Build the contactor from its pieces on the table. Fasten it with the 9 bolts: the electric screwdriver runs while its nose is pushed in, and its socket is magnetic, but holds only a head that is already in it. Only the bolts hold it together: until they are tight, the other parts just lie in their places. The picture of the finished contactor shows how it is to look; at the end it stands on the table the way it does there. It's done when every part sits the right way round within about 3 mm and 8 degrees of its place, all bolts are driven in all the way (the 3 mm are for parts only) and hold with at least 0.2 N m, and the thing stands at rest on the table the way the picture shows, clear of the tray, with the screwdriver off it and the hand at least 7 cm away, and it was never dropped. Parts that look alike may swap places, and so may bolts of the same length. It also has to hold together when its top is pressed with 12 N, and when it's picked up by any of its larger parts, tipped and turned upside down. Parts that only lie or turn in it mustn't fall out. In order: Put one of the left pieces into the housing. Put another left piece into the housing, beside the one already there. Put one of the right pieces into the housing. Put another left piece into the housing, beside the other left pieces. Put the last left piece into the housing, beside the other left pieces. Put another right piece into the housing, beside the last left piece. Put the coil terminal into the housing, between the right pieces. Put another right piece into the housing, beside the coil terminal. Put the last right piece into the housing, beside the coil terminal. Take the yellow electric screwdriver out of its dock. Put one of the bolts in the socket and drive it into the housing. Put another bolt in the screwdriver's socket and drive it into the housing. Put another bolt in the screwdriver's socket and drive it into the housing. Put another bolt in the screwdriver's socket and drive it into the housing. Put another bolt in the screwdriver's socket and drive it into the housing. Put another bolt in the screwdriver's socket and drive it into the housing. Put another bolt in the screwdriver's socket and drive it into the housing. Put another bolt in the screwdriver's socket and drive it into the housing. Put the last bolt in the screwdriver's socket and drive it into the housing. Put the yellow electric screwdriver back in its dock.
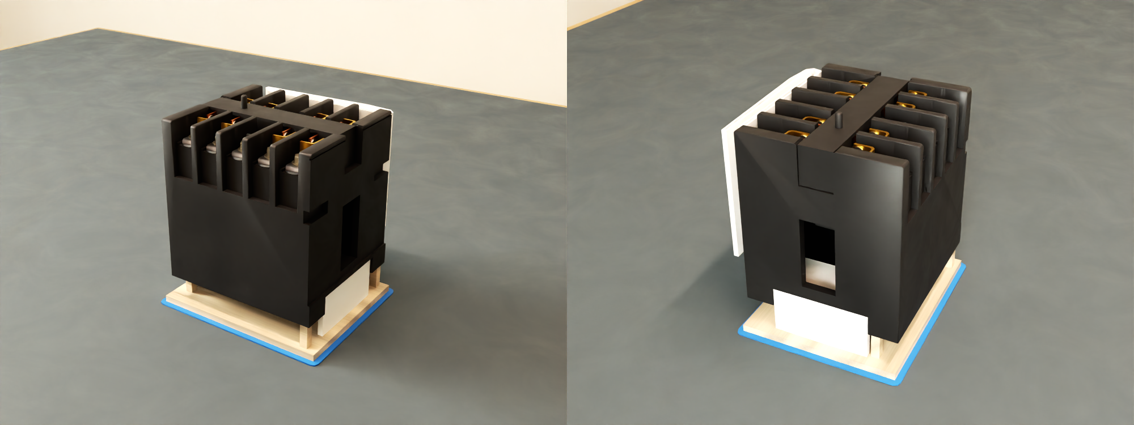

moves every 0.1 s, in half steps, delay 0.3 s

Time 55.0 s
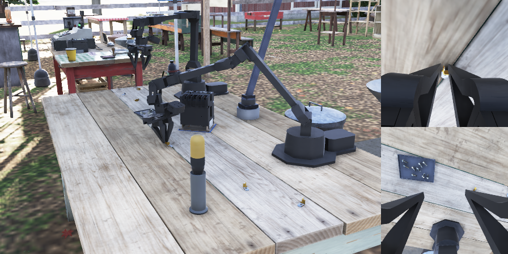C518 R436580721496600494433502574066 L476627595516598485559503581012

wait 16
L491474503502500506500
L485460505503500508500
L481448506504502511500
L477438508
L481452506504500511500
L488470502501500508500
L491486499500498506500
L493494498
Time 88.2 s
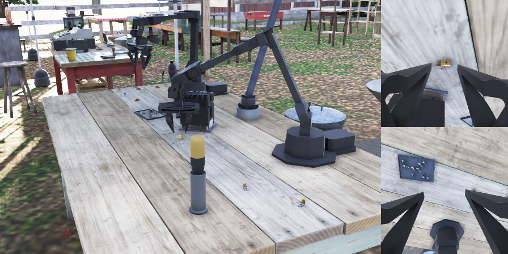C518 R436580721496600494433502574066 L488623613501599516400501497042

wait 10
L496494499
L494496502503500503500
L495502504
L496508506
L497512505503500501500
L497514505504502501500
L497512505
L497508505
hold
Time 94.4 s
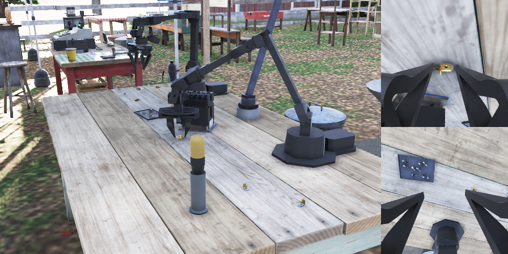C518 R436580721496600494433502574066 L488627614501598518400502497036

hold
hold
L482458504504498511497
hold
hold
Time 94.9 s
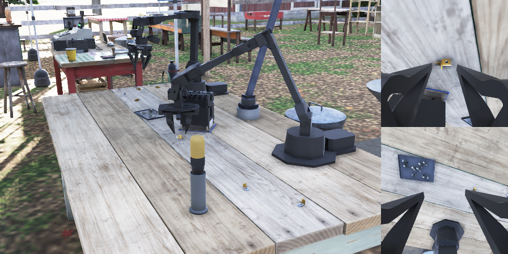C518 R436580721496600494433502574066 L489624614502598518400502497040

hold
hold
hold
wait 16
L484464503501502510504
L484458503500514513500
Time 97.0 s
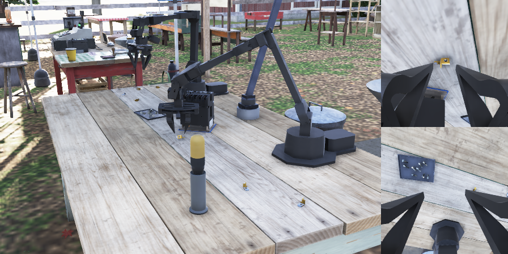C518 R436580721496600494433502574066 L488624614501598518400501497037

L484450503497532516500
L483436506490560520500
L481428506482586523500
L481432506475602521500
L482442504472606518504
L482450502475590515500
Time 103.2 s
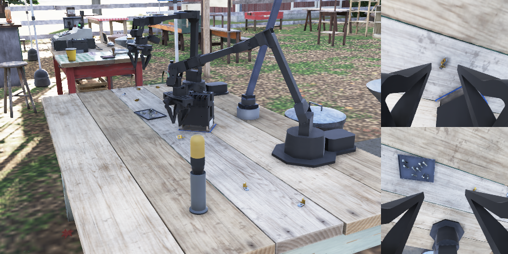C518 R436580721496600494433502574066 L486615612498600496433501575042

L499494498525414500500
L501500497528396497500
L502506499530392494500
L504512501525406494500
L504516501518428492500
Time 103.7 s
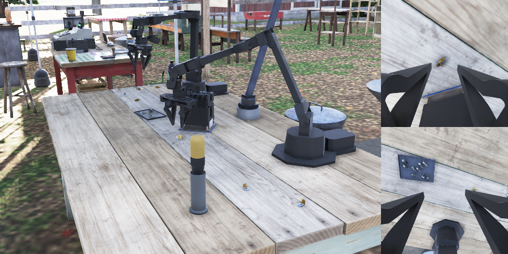C518 R436580721496600494433502574066 L487618613499600505409497542042

L503508501513456496500
hold
hold
hold
hold
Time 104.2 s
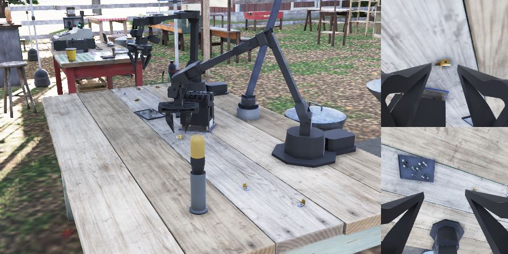C518 R436580721496600494433502574066 L488623613501599517400501496042

L495488497
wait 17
L496490499
L494494502
L497500503503500501500
L497508505
L500512506504500501500
L498512507
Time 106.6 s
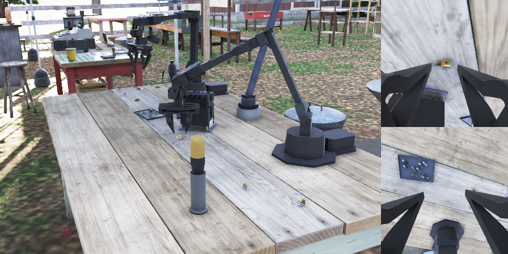C518 R436580721496600494433502574066 L488624613501599517400501495042

L498510507
hold
L497500503
hold
hold
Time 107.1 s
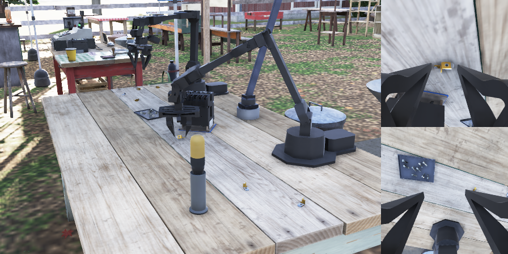C518 R436580721496600494433502574066 L489627614501598518400502495042

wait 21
L497492503
L497494503499500503500
L497496505
L498498507497500503500
hold
hold
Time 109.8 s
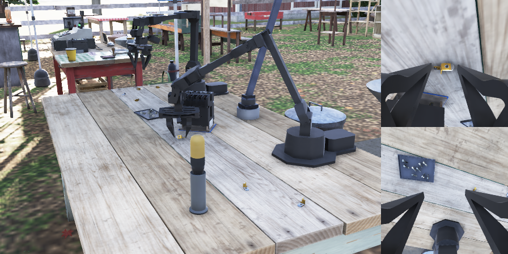C518 R436580721496600494433502574066 L489628614501598518400502495042

hold
hold
hold
hold
hold
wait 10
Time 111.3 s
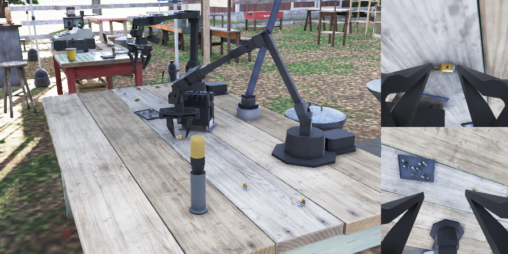C518 R436580721496600494433502574066 L489628614501599517400502495042

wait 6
L497492503501500504487
L497490503
L497490503
hold
L497488503501500502494
hold
hold
L491480503502500506500
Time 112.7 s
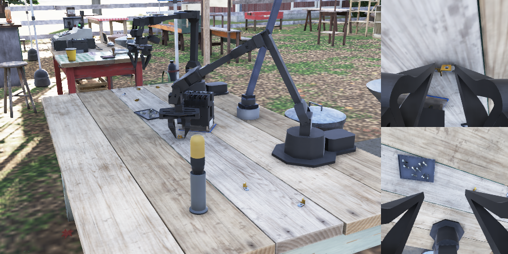C518 R436580721496600494433502574066 L489629614501599517400502495028

hold
hold
L491480503502500506505
hold
hold
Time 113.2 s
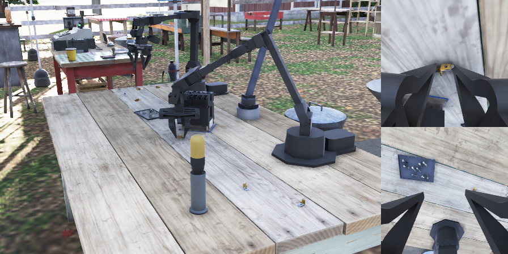C518 R436580721496600494433502574066 L489629614501599517400502495026

L491480503502500506497
hold
hold
L491478503
L491466503
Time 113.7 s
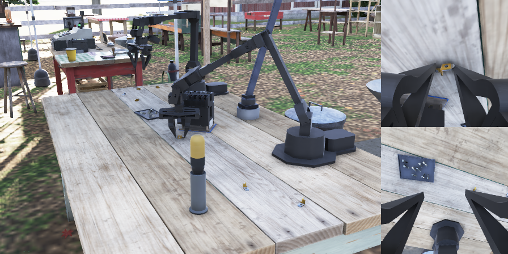C518 R436580721496600494433502574066 L489629614501599517400501495028

L490452501
L488448502
L484446503503498509500
hold
hold
L482462504
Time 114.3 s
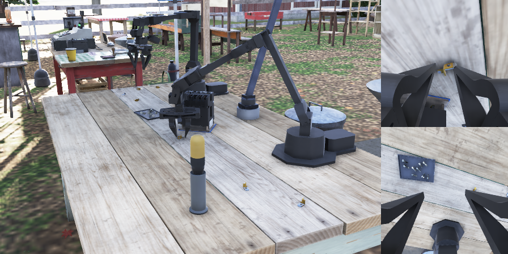C518 R436580721496600494433502574066 L490628614503599516400503496028

hold
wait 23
L484464503503500509503
L483460506502512512500
L483452506499528515509
L479438507492556520500
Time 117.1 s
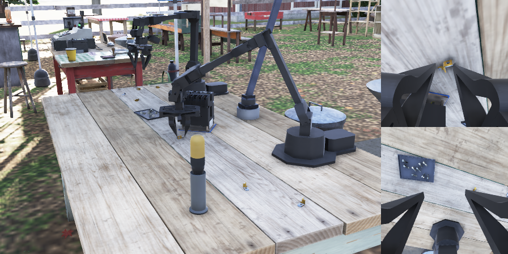C518 R436580721496600494433502574066 L489626614502599517400503495028

L475424508484584522504
L473412509479602524500
L475406506476610523500
L476410504479596520500
L480418503483574518500
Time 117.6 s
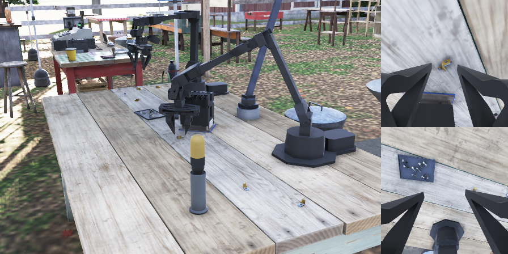C518 R436580721496600494433502574066 L488623613501599510404499527041

L482432504490544514500
hold
L485454507501510510500
hold
hold
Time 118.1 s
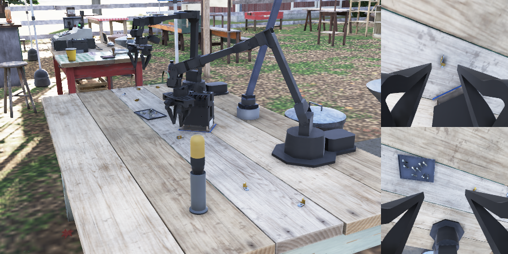C518 R436580721496600494433502574066 L487615613498600497432501573041

hold
hold
hold
hold
hold
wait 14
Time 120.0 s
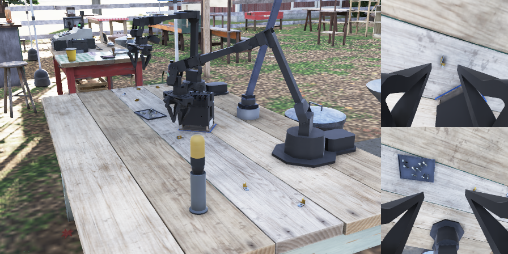C518 R436580721496600494433502574066 L486614613498600497434501575041

hold
hold
hold
R497486499
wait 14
L489464506
hold
hold
hold
L489464506503502509500
L489456506504508511500
L487446506502520512500
L488432508503542514500
L487424511499568517500
L487422513498590518500
L487428513495604516500
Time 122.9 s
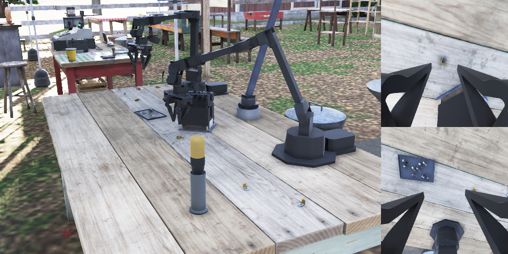C518 R436580721496600494433502574066 L486612613497600497440501580041

L487438513494610513500
L487446513491612510500
L489460510489612506500
L492480509488614502500
L494500508486610496500
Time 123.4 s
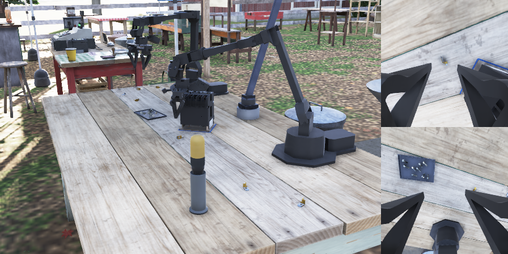C518 R436580721496600494433502574066 L486607613492600497506504600041

L496520508487604492500
L500544506487590487500
L503560508489572485500
L504562505490552484500
L505554503491534486500
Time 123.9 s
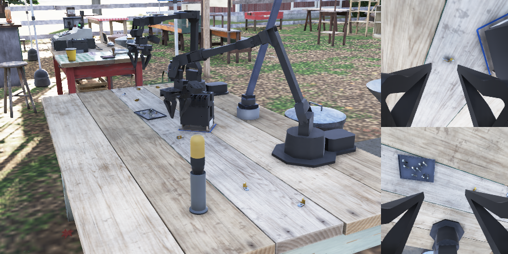C518 R436580721496600494433502574066 L486611614495600493573509567041

L503532501495520491500
L497510503
hold
hold
hold
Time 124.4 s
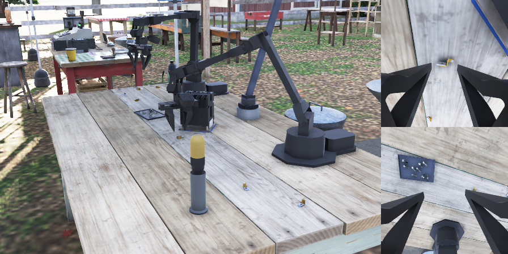C518 R436580721496600494433502574066 L488622613503599487588503547041

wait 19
L493486504
L494492502501500504500
L497500499
L499506496501498502500
L499512496
L499514496499498503500
L497514497
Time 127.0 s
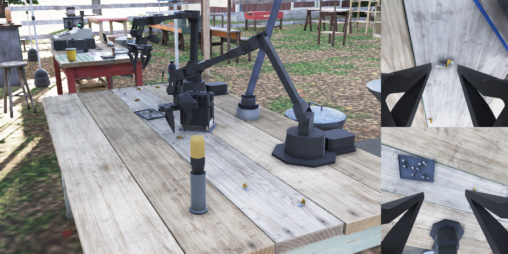C518 R436580721496600494433502574066 L488624613503599488588503547041

L497510497
L497504499
L497500499
hold
hold
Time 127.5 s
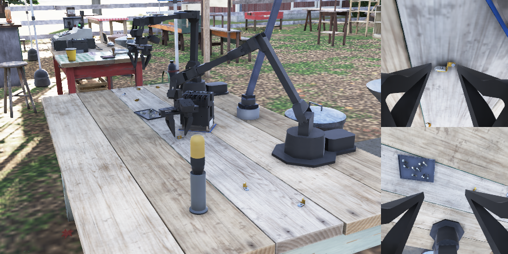C518 R436580721496600494433502574066 L488627613503599487588503547041

hold
hold
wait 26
L496490501501500502487
hold
hold
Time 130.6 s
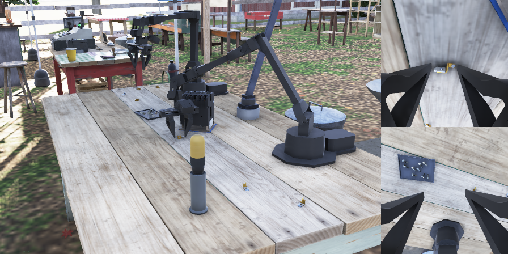C518 R436580721496600494433502574066 L488628613503599487588503547041

hold
hold
L491480503502500506500
hold
hold
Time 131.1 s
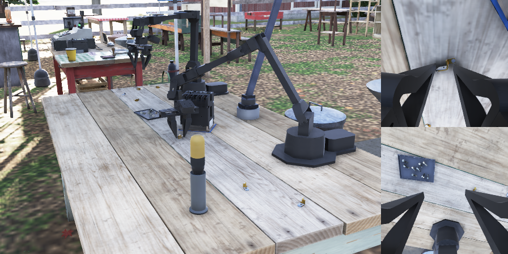C518 R436580721496600494433502574066 L489628613504599486588503547028

hold
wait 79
L491472505
L491456505
L491442503
L489436506
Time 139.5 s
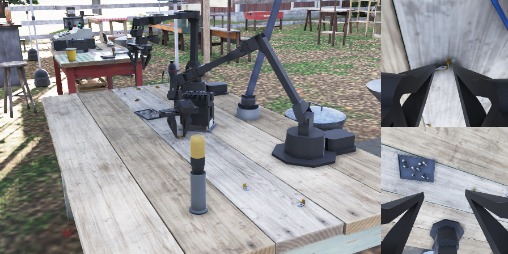C518 R436580721496600494433502574066 L488628612504599486588503547028

hold
L484450508506500511500
hold
hold
L484460508
